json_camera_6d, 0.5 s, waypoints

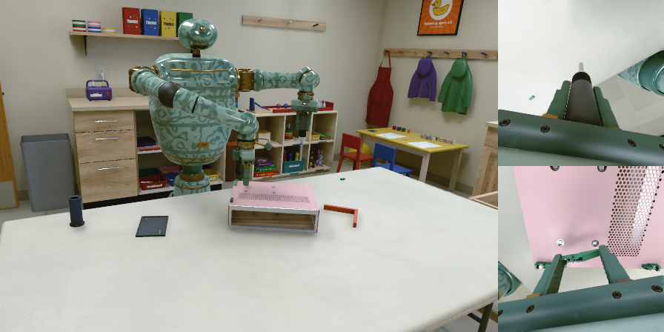R -17 49 1402, -4 95 30, 20 30 -93, 54. L 234 -166 1605, -4 96 29, -95 -12 28, 33. Base. Camera 600, 4 -95 -30
{"right": {"position": [-0.017, 0.049, 1.402], "rotation": [0.979, -0.020, 0.205, 0.201, 0.298, -0.933], "gripper": 0.054}, "left": {"position": [0.234, -0.166, 1.605], "rotation": [-0.300, 0.262, -0.917, -0.953, -0.119, 0.277], "gripper": 0.033}, "base": [0.000, 0.000, 0.000]}

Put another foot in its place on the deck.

{"right": {"position": [0.004, 0.044, 1.432], "rotation": [0.998, 0.050, -0.027, -0.040, 0.291, -0.956], "gripper": 0.044}, "left": {"position": [0.234, -0.166, 1.605], "rotation": [-0.300, 0.260, -0.918, -0.953, -0.120, 0.277], "gripper": 0.000}, "base": [0.000, 0.000, 0.000]}
